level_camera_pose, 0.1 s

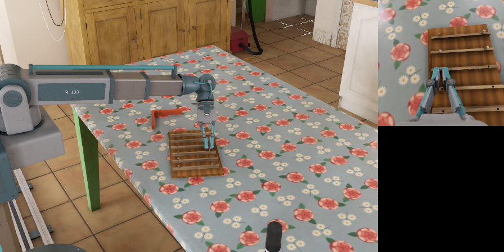R 58 877 1391, 5 79 -62, -100 2 -6, 6. Base. Camera 914, -1 50 87, 100 2 0
R514719598505579438400502494006 B500500500

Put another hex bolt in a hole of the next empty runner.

R514720598505579438400502494005
